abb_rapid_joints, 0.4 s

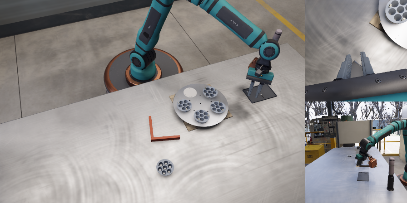R joints -55 14 97 -27 65 -93, 555 560 81, 39 -14 -91, -34 -94 0, 23. Base. Camera 1384 87 1046, -63 -1 -78, -2 100 0
MoveAbsJ [-55.4,14.1,97.4,-26.8,64.6,-93.5], vmax, fine, tool0;
g_MoveTo 23.2;
Set_base [0.0,0.0,0.0];

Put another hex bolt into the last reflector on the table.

MoveAbsJ [-58.3,12.8,100.2,-27.7,55.6,-107.6], vmax, fine, tool0;
Set_base [0.0,-0.1,0.0];
